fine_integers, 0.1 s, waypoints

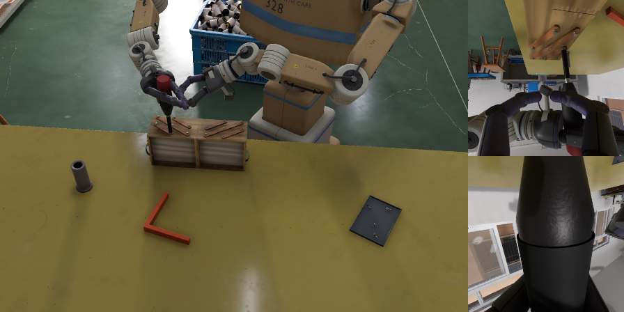R 597 -69 1044, 51 86 -5, -85 51 12, 0, tips 0 24 142, 0 31 157. L 496 -135 981, 55 -67 -50, 77 64 0, 11, tips 0 14 130, 0 -14 130. Base. Camera 1282 576 1781, -60 -39 -70, -56 83 1
59738,-6925,104358,-7456,15191,8880,0,0,2417,14244,0,3078,15748,49639,-13518,98101,9084,19376,-5250,1139,0,1417,13000,0,-1383,13047,0,0,0

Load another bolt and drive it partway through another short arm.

59524,-6883,103657,-7216,15122,8966,0,1200,5732,10835,-1100,-3114,13447,49665,-13536,98083,9090,19376,-5240,1114,0,1398,12986,0,-1388,13039,-2,5,-2
